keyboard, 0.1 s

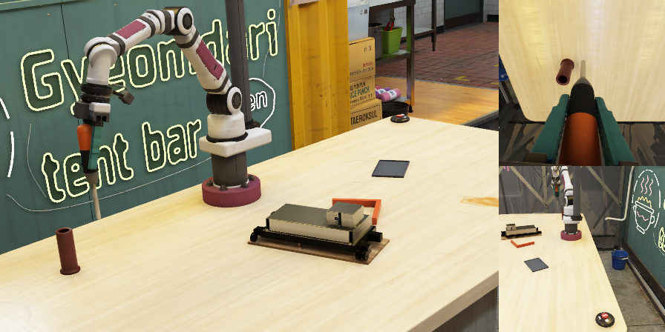R -396 481 1571, -21 96 -16, 59 0 -81, 35. Camera 748, -2 31 95, 100 7 0

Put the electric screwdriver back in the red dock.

> a20 f3 w1 e2 x10
